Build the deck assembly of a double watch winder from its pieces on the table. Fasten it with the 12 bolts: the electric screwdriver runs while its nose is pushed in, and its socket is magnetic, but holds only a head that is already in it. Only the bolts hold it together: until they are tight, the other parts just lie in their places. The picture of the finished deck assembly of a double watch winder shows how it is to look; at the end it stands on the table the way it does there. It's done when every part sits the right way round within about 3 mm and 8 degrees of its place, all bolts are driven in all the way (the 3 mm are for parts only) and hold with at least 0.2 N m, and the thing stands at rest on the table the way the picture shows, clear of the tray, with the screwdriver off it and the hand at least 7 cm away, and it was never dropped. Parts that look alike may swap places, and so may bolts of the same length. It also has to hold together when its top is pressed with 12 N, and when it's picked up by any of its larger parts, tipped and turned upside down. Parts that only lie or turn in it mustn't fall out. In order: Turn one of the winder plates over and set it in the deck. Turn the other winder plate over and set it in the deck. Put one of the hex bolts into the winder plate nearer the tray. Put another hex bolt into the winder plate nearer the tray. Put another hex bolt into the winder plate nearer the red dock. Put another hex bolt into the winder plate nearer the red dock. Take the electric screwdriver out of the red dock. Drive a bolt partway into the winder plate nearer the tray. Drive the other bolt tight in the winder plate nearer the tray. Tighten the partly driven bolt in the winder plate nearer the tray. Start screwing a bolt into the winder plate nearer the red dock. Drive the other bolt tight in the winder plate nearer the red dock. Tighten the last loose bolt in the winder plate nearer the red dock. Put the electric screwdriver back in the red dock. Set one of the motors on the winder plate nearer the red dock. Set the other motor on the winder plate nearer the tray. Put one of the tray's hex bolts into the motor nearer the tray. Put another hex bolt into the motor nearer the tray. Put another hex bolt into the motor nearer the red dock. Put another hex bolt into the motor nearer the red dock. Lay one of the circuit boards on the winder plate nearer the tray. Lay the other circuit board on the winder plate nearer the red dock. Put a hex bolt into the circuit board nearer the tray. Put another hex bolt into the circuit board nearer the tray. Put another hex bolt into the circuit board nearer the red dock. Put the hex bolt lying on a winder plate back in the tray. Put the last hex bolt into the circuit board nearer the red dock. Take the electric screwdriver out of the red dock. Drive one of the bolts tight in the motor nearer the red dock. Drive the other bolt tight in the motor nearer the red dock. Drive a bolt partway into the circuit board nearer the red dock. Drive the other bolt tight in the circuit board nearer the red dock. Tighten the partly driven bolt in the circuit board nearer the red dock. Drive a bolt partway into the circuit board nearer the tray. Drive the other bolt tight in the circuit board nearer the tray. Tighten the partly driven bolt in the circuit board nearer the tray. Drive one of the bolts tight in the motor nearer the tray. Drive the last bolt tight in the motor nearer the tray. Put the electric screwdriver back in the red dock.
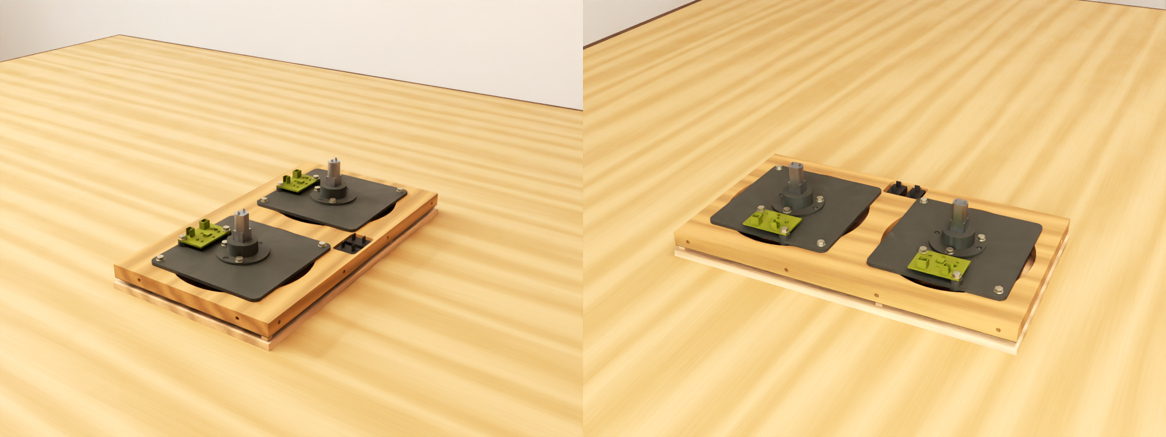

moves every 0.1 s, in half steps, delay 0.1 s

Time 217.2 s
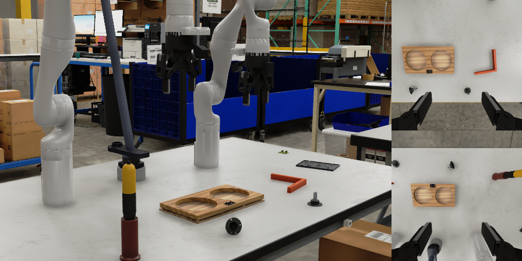C510 R487540609499600500429499429085e410455626 L545554663499600500571500570085e535457739

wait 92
R493504496500504500500
R483510488500510500500
R467520473500522500496
R449530457500536500500
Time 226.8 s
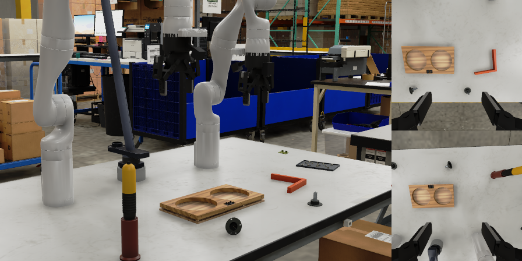C510 R483542606499600500424499435085e408455627 L545554663499600500571500570085e535457739

R435538445500544500493
R430540442501548499500
R429542441500550500497
R430540442500550500500
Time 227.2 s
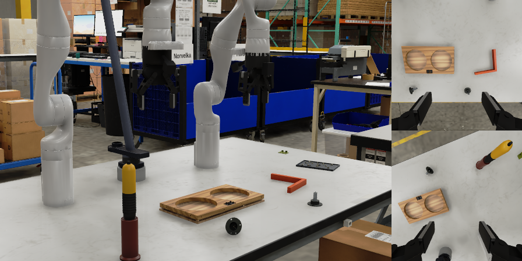C510 R469551594499600500406499466074e402453631 L545554663499600500571500570085e535457739

R433540442500548500497
R431540441499550499500
R430542442500550500497
R429540441500550500500
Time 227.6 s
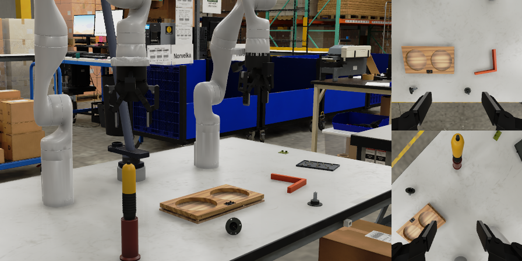C510 R454560581499600501400499503067e400453631 L545554663499600500571500570085e535457739

R427540439499548501497
R426540441497548500500
R427540442500550500497
R427540442500550500500
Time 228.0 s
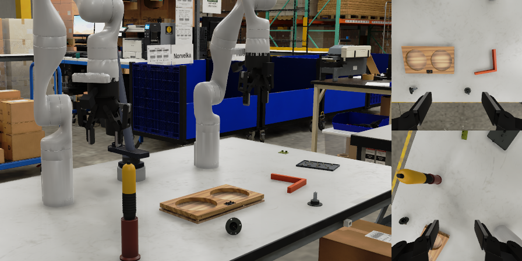C510 R439569568499600501408499539061e399454627 L545554663499600500571500570085e535457739

R427540442499548501496
R426540444499548501500
R428540444500550500497
R430540442499550499500
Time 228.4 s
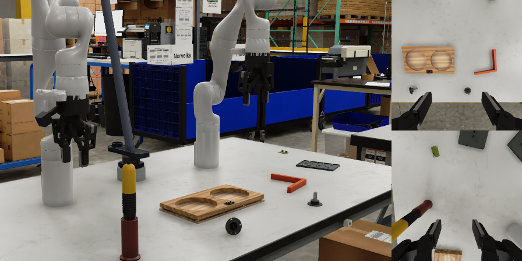C510 R423577556500600502428498570054e399456618 L545554663499600500571500570085e535457739

R431542441497548500500
R430544439499548501497
R430544442500550500500
R428544444500550500500
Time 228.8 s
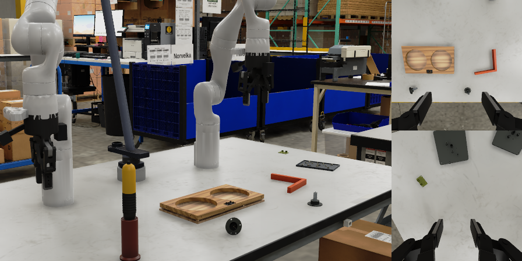C510 R408587543500600502459498591051e399460605 L545554663499600500571500570085e535457739

R429544441499548501500
R426544441499548501500
R426544438497550500500
R429544438499550499500
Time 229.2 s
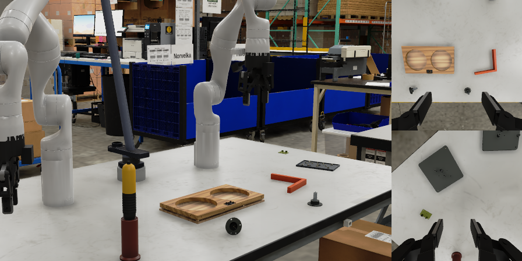C510 R392596530500600501495499600051e396467591 L545554663499600500571500570085e535457739

R430544442500548500500
R430542445499546501500
R441540454499538501500
R459538467500526500500
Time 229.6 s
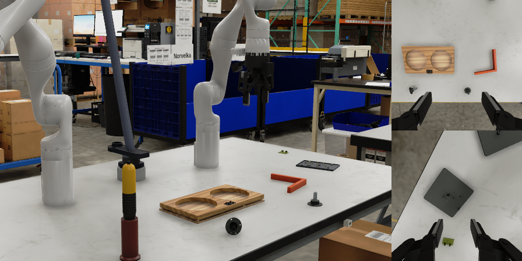C510 R377606518501600502528498596051e392477578 L545554663499600500571500570085e535457739

R481532482499514499500
R492522494499506501500
R499510499
hold
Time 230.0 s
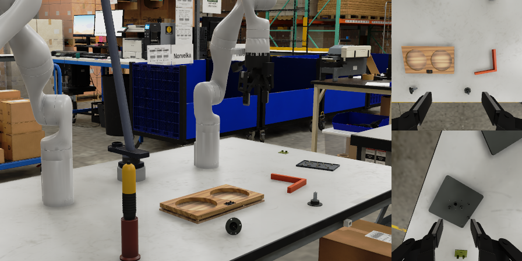C510 R374611516501600502535498594051e391480574 L545554663499600500571500570085e535457739

R500500500
hold
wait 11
R500502500
R500510500
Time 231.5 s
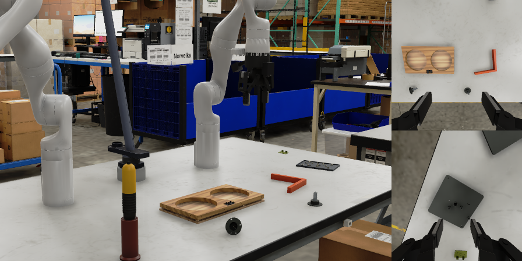C510 R374611516500600501535498594051e391480574 L545554663499600500571500570085e535457739

R499520499
R499532499
R497538497
R497542497e501520480
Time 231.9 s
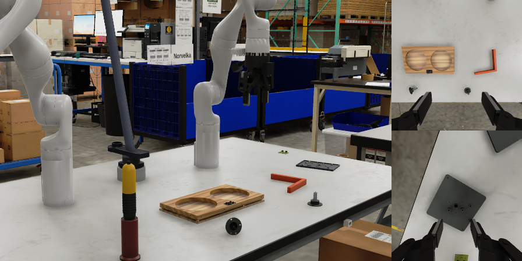C510 R374616515500600502535498594051e391483571 L545554663499600500571500570085e535457739

R496536498
R499526499
R499518501
R500512500
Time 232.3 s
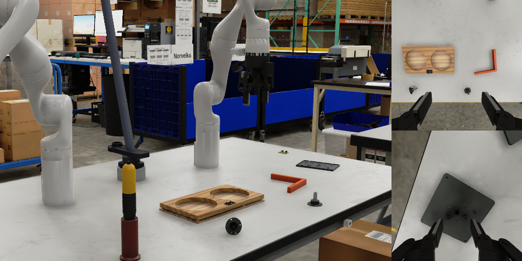C510 R374623515501600502535498594051e390486568 L545554663499600500571500570085e535457739

R500510500
R500506500
R500502500
hold
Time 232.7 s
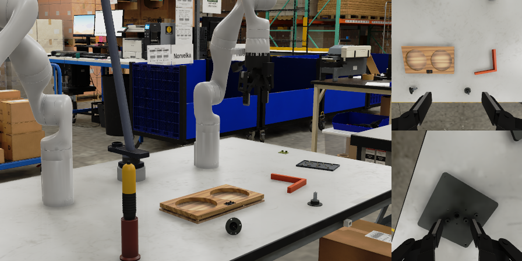C510 R373625515500600502535498594051e390487567 L545554663499600500571500570085e535457739

R500500500500500500482
R500500500
hold
hold
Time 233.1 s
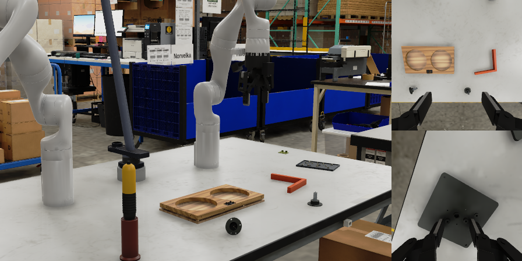C510 R373624515500600502535498594040e390487567 L545554663499600500571500570085e535457739

hold
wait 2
R500502500499500499490
hold
R500502500500500500500
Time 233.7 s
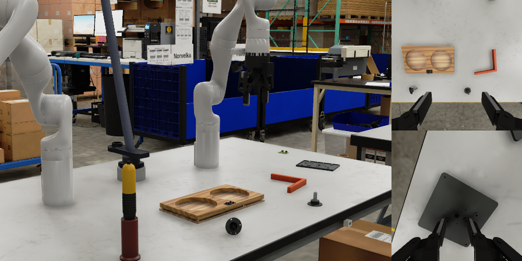C510 R373624515501600501535499594040e390487567 L545554663499600500571500570085e535457739

hold
hold
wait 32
L499500499500498500500
R500496500 L496500496497494503500
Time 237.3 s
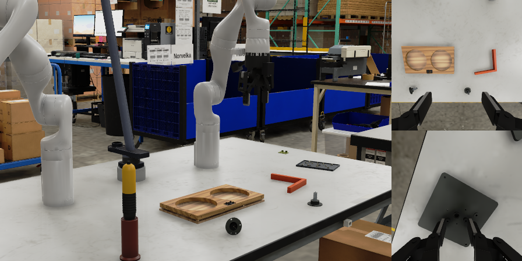C510 R373624515501600501535499594040e390487567 L545554663499600500571500570085e535457739

R500488500 L489498491496488507493
R501470499 L484498485491478511500
R506456503501498499500 L478496477490470515487
R519446515507494493500 L474496475489466518500
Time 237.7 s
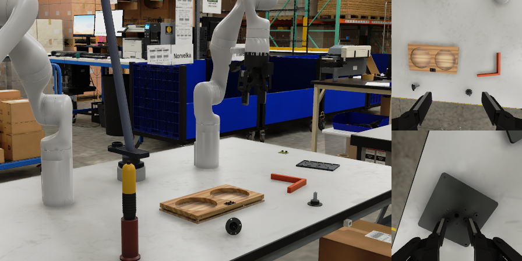C510 R374620515501600501534499594040e390484570 L543554661494600495562508578072e535457740

R536446530512488486500 L471496475488464519494
R555452544516484479500 L473496476488464519500
R570458555522480474500 L473496476489464521495
R578458561525478471500e486498502 L471496475491466522500
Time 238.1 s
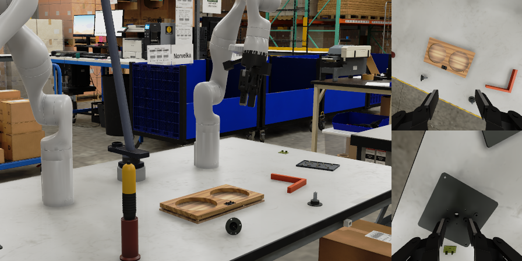C510 R385608524514598513522484596040e387480575 L536553655481597483533523592060e534456742

R577456562525478468500 L471496475492466524495
R577458565522478465500 L471496475492466524500
R577458562521478464500 L471496475493466525494
R576456564521478464500 L471496475495468527500
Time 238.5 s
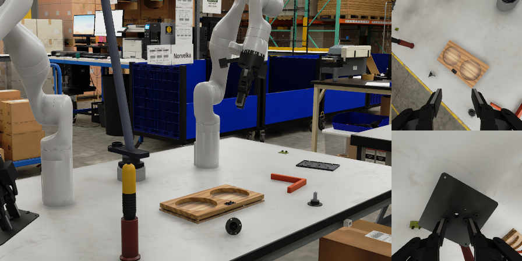C510 R400600536530591529503468595040e384479576 L530553650472592473508530595050e534456744

R576456564520480463500 L474496475495468527495
R577460568520482463500 L473496476496468528500
R580460568518482461500e489510491 L473496476498470530494
R578458566517482460500 L473496476499472531500
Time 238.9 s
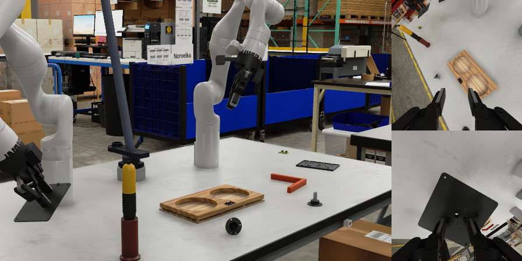C510 R416591550546576546479458589040e381480575 L524552645462585463479531593037e535456744

R577456565517484460500 L474496475499472531495
R577458562514486459500 L471496475499472531500
R577458562514488459500 L471496475500472533494
R577456565513490458500 L471496475502474534500
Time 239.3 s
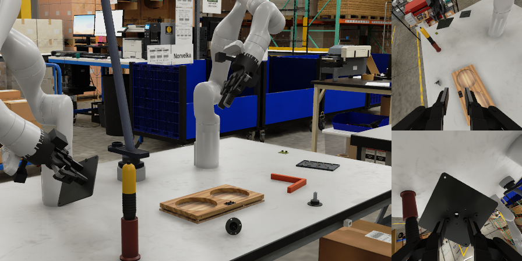C510 R433581564559555559457460581040e378482573 L518551639452575454453523586025e537457744

R578454566514490457500 L473496476502474534496
R576454564511492457500 L471496478503476533500
R573456563511494457500 L471496478504476534500
R571456562511496457500 L473496476504478537500
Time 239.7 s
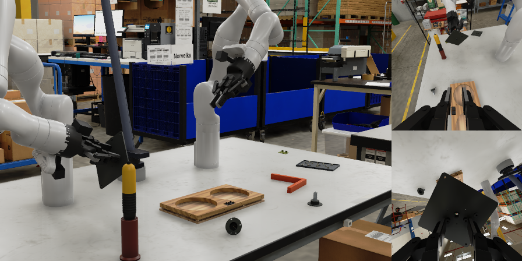C510 R449571577568530567440469574040e376487570 L511550634444563446434506575019e542458742

R573456563511496457500e501536469 L473496476504480537500
R573454563511498457500 L473498476506480536500
R574454562511500457500 L470494476504480537500
R574456562511502457500 L473496476506482538500
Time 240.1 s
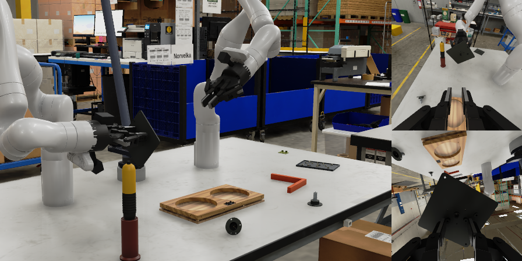C510 R465561591571502571430484570040e376495562 L505549629438550439425484564019e548461738

R573458563510502458500 L473496476507484537500
R569462559510504461500 L471496475507486537500
R560466550510506466500 L467498473506488533500
R538478535508504476500e528548471 L467504471505492523500
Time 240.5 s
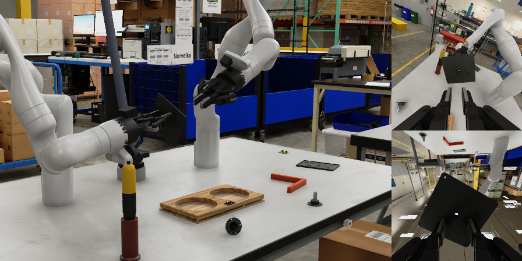C510 R480552603568475569429501571040e381508553 L499548623434536434426460553019e557467732

R519490520503502486500 L464508470501496513500
R507498507 L473510474
L479508481
L489504488
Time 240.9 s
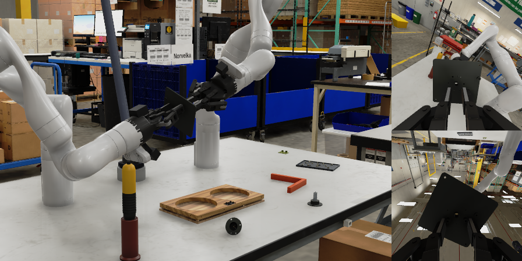C510 R484550607567468567430506572040e384512551 L493550617433531433428453551019e559471725

L495504494500500500500
hold
hold
hold
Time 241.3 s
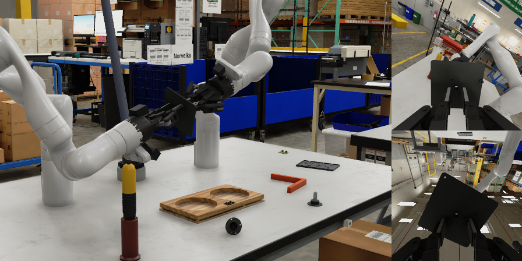C510 R484550607567468567430506572040e384512551 L492550616433531433428453551019e559471724

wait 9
L499500499
L497500497
L493502496
L490506493
L489506491
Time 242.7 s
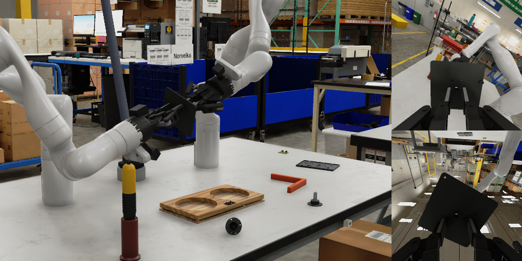C510 R484550607567468567430506572040e384512551 L491551615433531433428453551019e559472723

L490506490
L492506491
L493506493
L495502494
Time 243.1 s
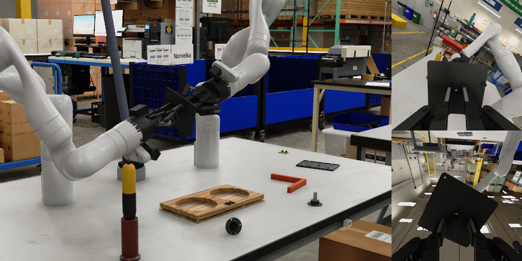C510 R484550607567468567430506572040e384512551 L489552613433531433428453551019e559473721

L496502496
hold
hold
R503498503 L499500499501500499490
